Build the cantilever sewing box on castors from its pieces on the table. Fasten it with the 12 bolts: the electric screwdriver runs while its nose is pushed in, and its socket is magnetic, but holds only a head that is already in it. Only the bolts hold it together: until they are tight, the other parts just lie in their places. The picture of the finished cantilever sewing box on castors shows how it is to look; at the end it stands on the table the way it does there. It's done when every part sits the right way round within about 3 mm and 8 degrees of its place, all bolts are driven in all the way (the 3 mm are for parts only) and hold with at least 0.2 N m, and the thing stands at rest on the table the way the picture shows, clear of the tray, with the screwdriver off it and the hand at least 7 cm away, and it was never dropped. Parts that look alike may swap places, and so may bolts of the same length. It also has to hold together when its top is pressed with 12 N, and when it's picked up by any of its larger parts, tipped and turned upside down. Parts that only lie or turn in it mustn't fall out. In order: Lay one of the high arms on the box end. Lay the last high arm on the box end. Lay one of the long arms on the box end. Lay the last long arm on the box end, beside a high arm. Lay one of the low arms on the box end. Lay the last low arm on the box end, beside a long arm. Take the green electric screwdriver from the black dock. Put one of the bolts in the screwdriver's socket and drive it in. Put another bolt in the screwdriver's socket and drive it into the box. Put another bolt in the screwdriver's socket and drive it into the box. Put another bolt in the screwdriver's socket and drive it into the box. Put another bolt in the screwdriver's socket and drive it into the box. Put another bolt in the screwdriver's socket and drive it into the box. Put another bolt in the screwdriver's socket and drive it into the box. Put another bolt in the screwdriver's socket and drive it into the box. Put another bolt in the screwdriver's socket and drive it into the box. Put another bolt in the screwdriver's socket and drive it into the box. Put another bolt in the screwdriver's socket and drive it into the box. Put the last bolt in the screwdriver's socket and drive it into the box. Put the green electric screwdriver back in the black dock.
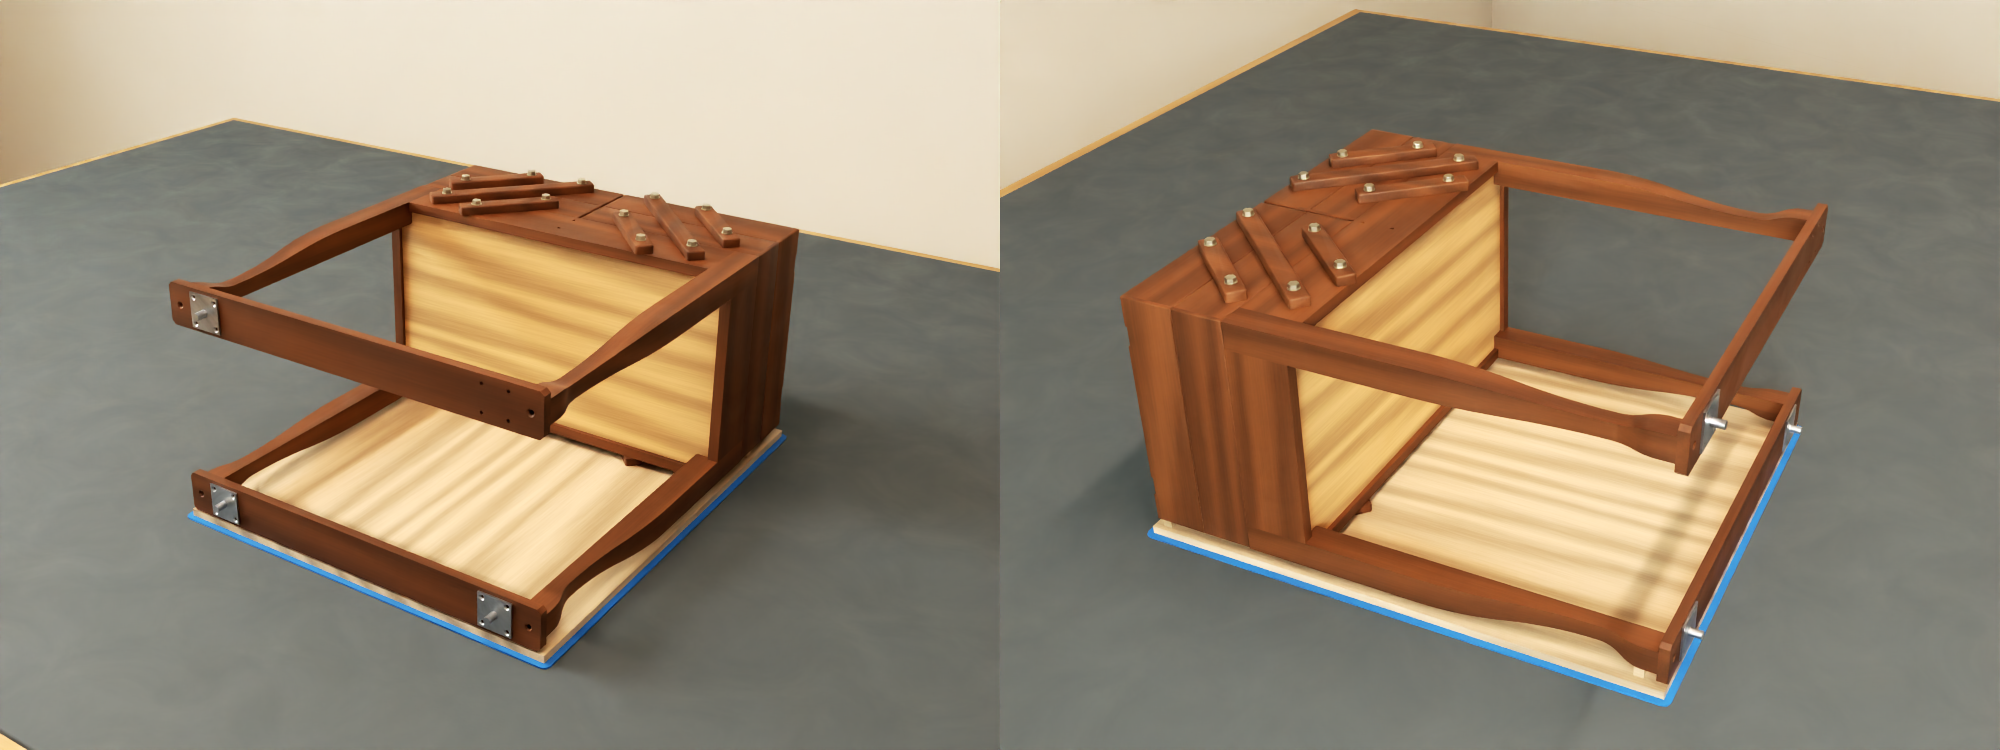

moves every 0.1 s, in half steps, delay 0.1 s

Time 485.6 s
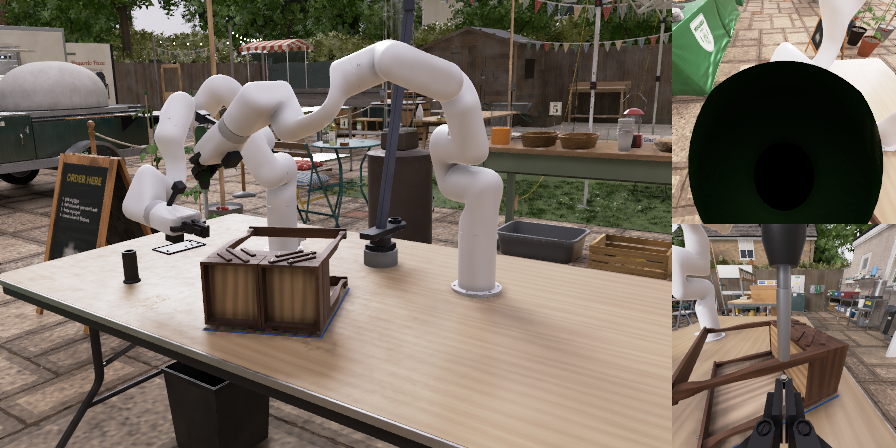C513 R419594621580511441441500419002e410513726 L423555619442564550566501575029e559504613

R500500500
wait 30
L500504500
L500512500
L500520500
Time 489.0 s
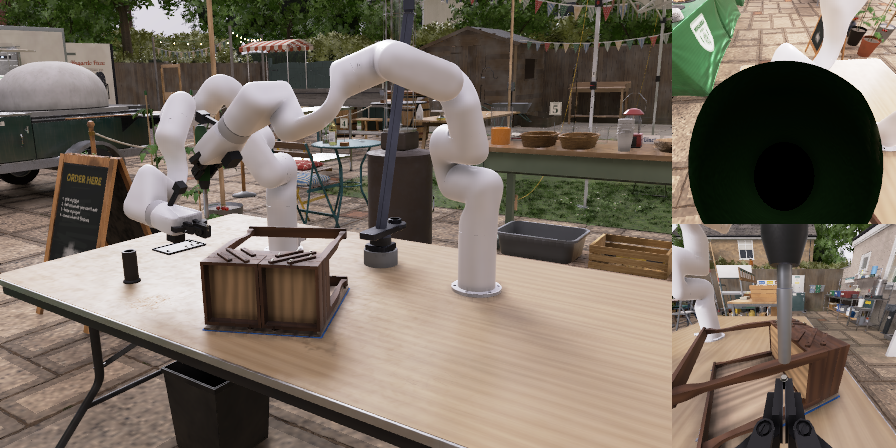C513 R420594621580511441441501420002e410513725 L422555619442564550566501575029e559504613

L500520502
R500498500 L500514500
L502510500
L502506500
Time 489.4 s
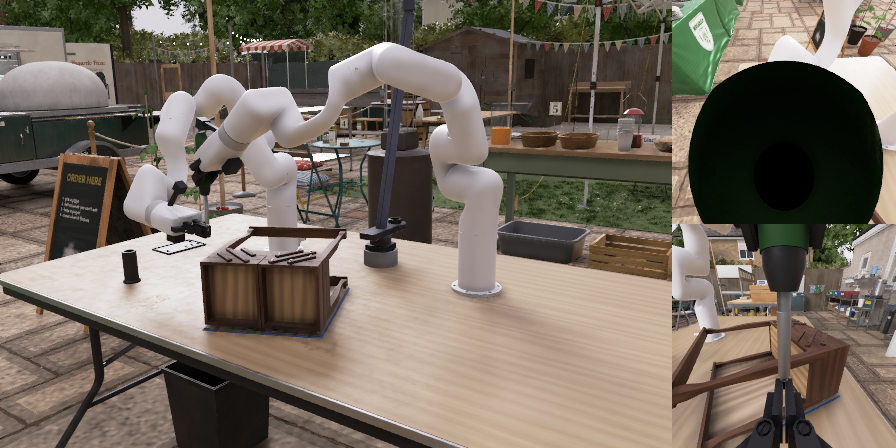C513 R420593621580511441441501420002e410513725 L422559619442564550566501575029e558504612

hold
L500504500
hold
hold
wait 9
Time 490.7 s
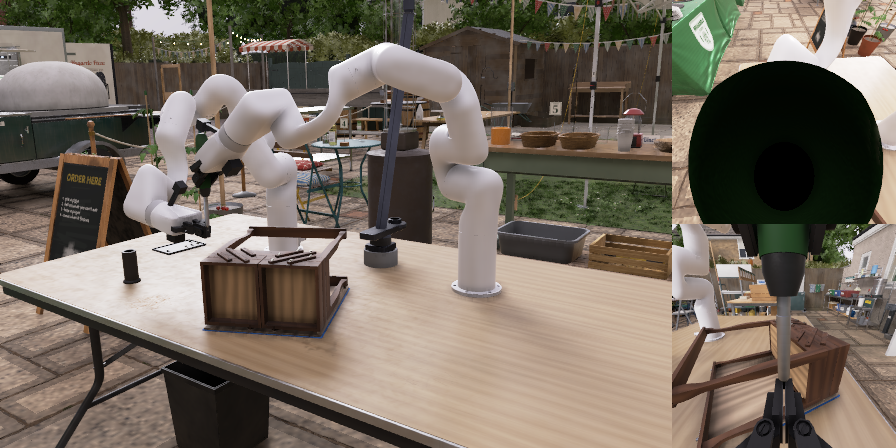C513 R420594621580512441441501420002e410513725 L422560619442564550566501575029e558504612

L500506500
L500510500
L500512500
L500514500
L500514500
L500514502
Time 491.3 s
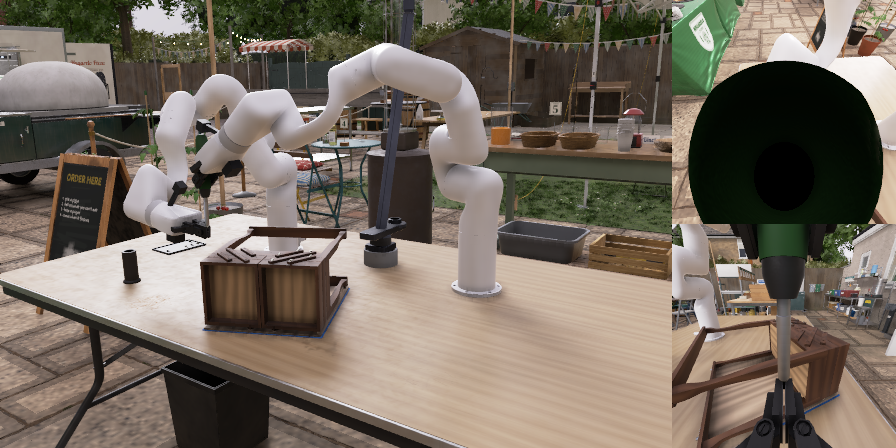C513 R420594621580512441440501420002e410513725 L422560619442564550566501575029e558504612

L500508502
L500500502
L500494500
hold
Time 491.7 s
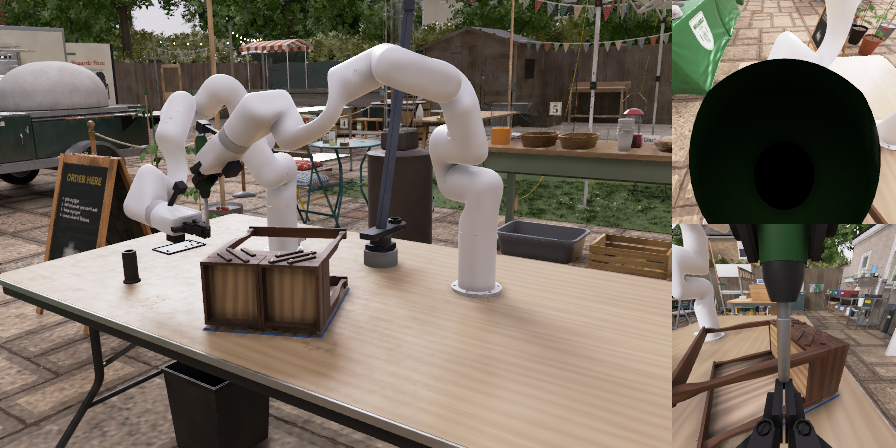C513 R420594621580512441440501420002e410513725 L422561619442564550566501575029e558504612

hold
hold
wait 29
R500500500500500500514
R500500500500500500507
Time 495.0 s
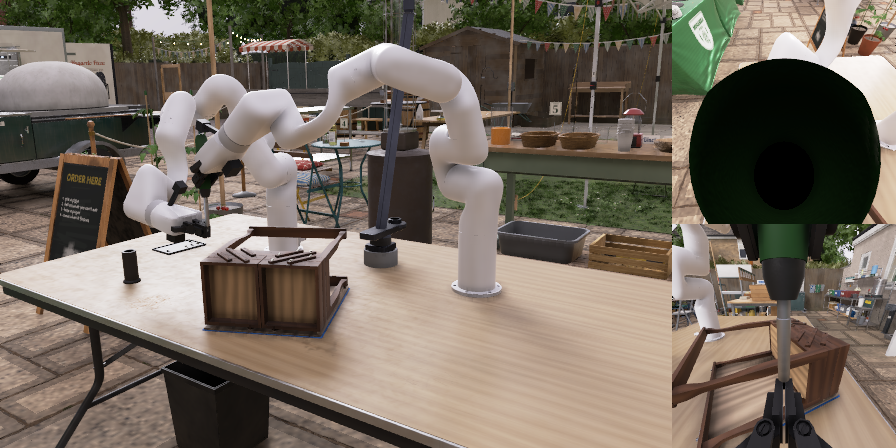C513 R420593621580512441441501420002e410513725 L422560619442564550566501575029e558504612

hold
hold
R498498502 L498494500
R490500507 L498484500
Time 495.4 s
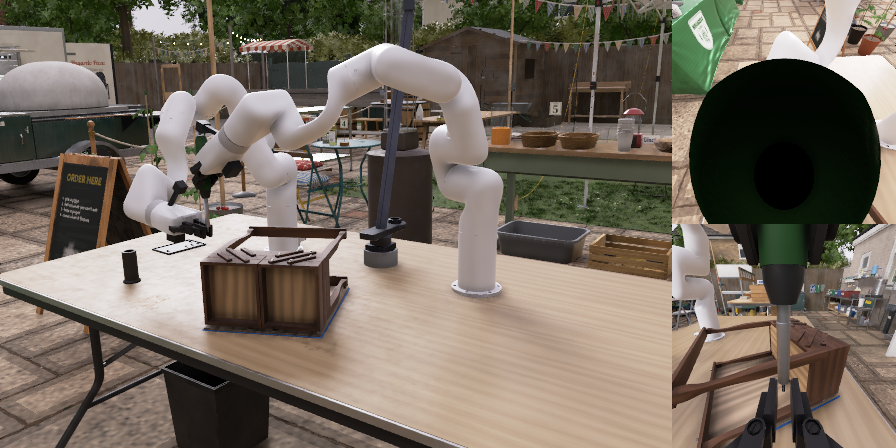C513 R420593621580512441441500419013e410513725 L422561619442564550566501575029e558504612

R475500519 L500472498
R460502540502500504500 L509468486500498500500
R450506561508500508503 L518472471500496500500
R453512581513500517500 L531484448500492500500
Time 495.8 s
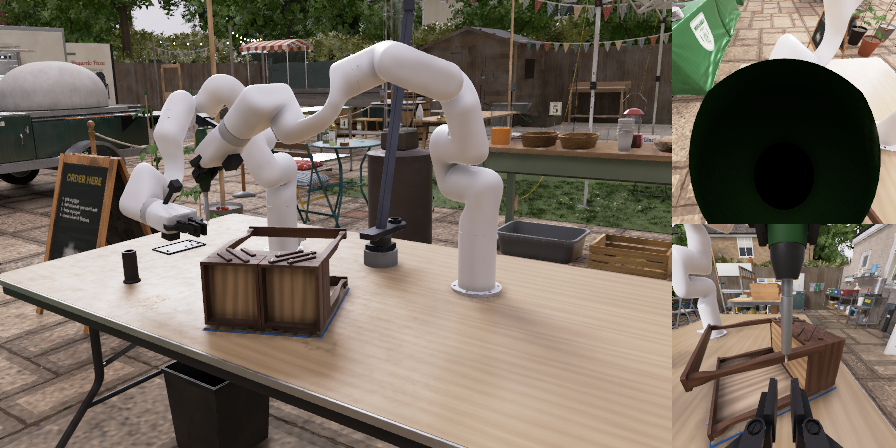C513 R414594627580514441440500420013e411512727 L423556618442564550566501575029e559504613

R460518596519500523500 L542496432502492500500
R468522604524500529495 L549498419502490502500
R474522605526498532500 L551500417500490500500
R476524607526498532500 L551500419500490500500
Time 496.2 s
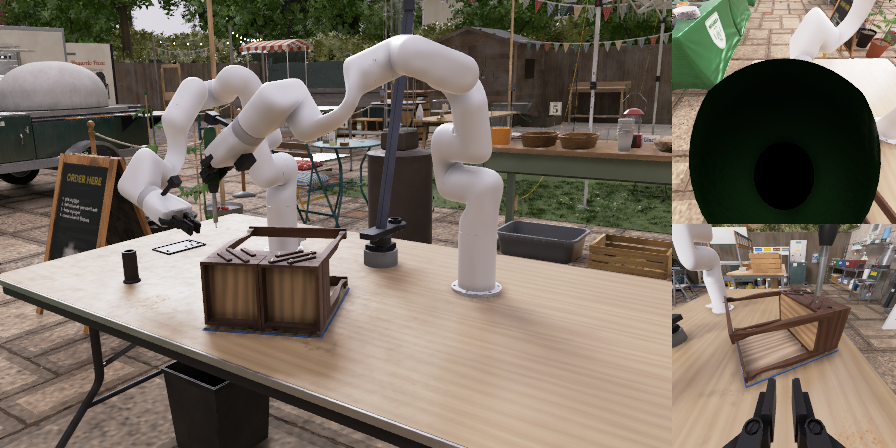C513 R406597647575536444440501420013e423505729 L432555603438563546560501580029e566501613

R476524605526498530500 L544504428500492500500
R474522609528500532500 L537518444500494500500
R472522607528500534500 L524528465
R474524609528500534500 L511530487
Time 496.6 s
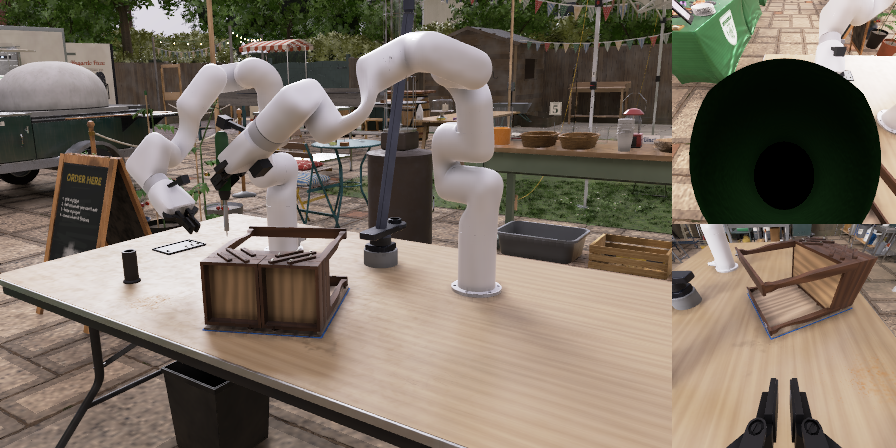C513 R400602669564561453439503421012e440498723 L441558590436564543556501583029e571499613

R476522607526500532500 L502522494
R474522609526500532500
R472520605526500532500e556502459 L500502500500498500500
R472522607528500532500
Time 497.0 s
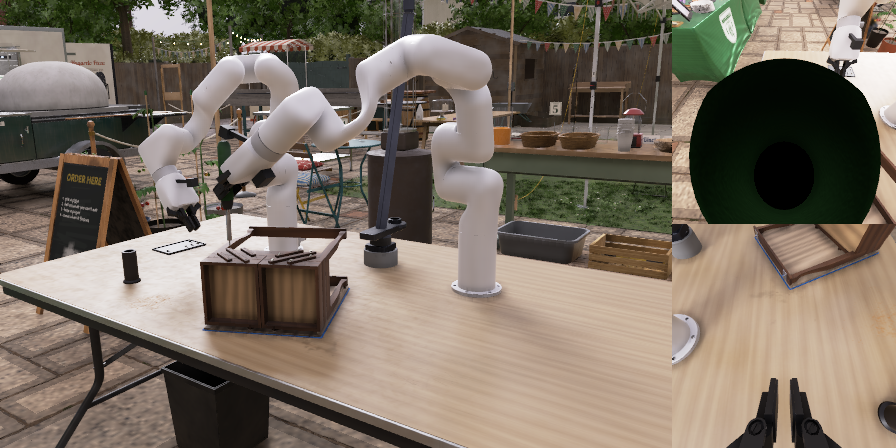C513 R395606692547581465438503422012e454496716 L441562589436564543556501583029e570499612

R472522609528500532500
R474520607526500534500
R472518607526500534500e540510464
R474518607526502534500
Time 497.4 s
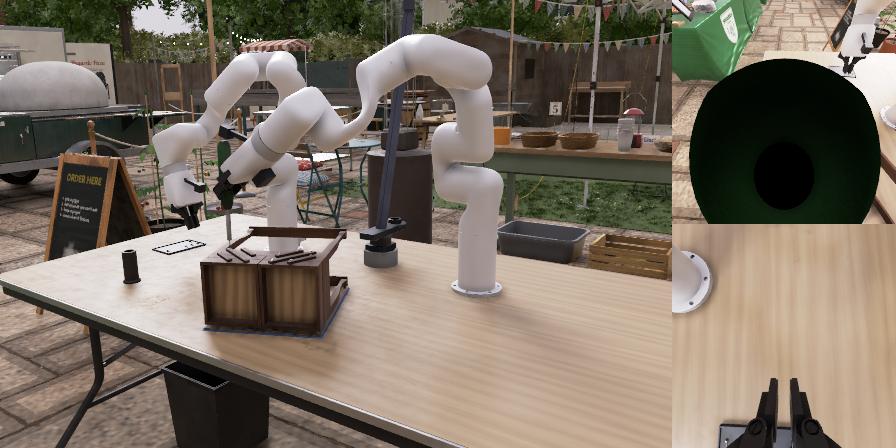C513 R389610714526595481437503423012e464497709 L441562589435564542555501583029e570499613

R474518607526502534500
R472518609528502534500
R474520605526500534500e501504486
R476522597524500531500
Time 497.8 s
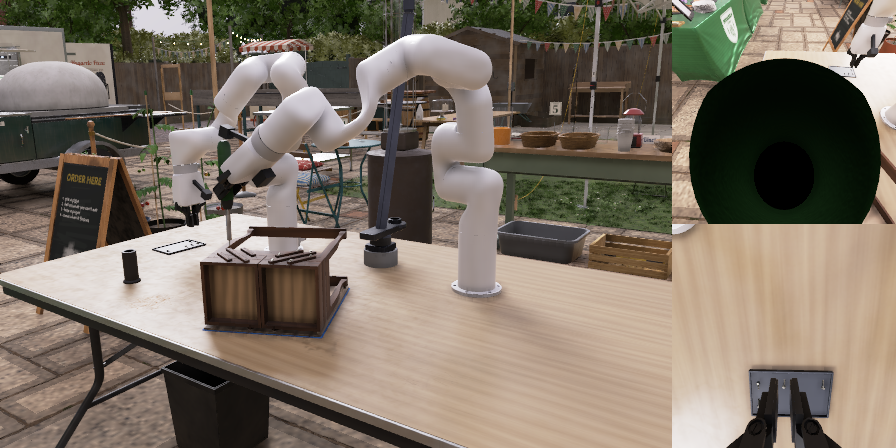C513 R383613736504600499435502424012e467499705 L441562589435564542555501583029e570499613

R479528585522502527500
R485544557515502519500e457486544
R492554534509500513500
R497546512
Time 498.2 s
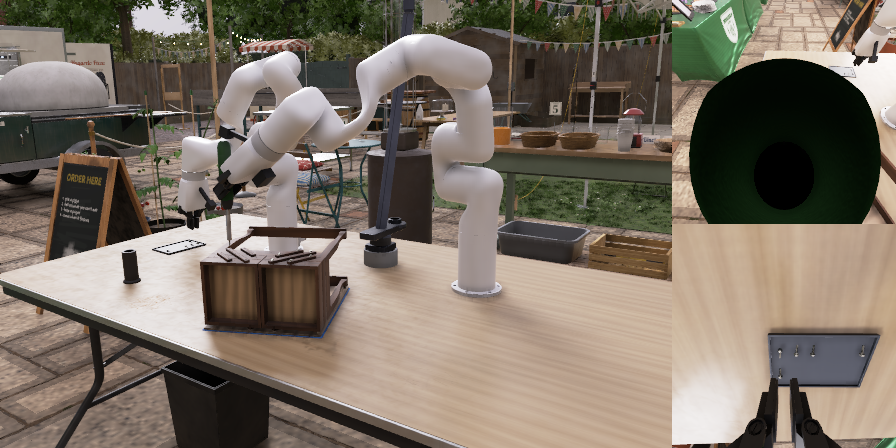C513 R380620752488599511434500425012e462497708 L441562589435564542555501583029e570499613

R496530500
R498516498
hold
hold
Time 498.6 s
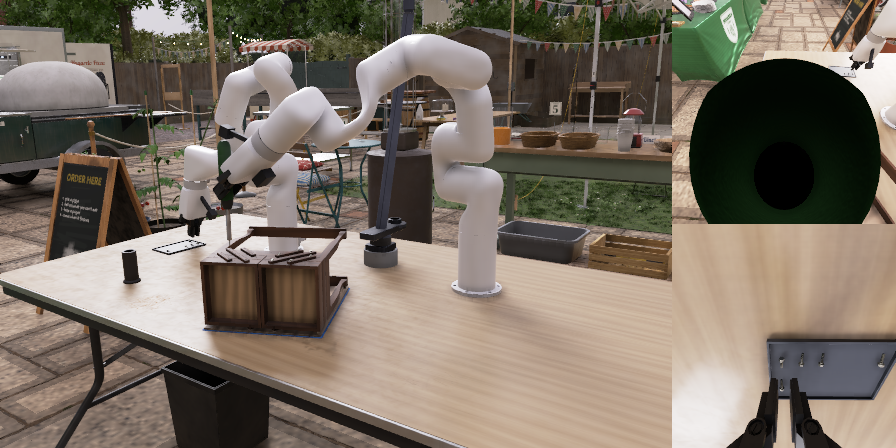C513 R379626752487598512434500424012e455496715 L441562589435564542555501583029e570499613

R500502498
hold
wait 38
L502500500
L502504500
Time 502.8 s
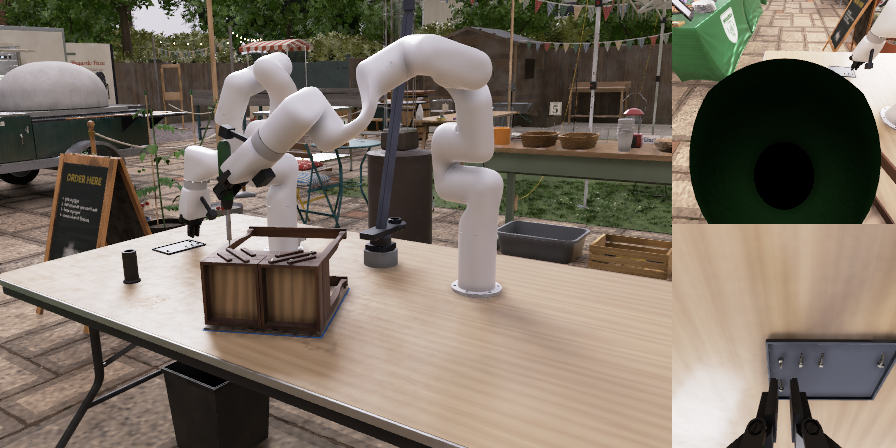C513 R379626752486598512434500424012e455496715 L441562589435564542555501583029e570499613

L500508498
L500510498
L500510500
L500508500
